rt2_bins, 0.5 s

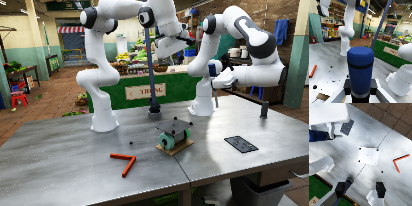R 470 0 451, 0 26 -97, 50 -84 -22, 56. L 474 181 356, -81 -58 -10, -59 79 17, 31. Camera 1300 -319 541, -92 23 -31, 25 97 -5

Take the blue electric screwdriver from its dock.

0 128 128 128 128 128 128 76 126 41 132 136 129 113 254
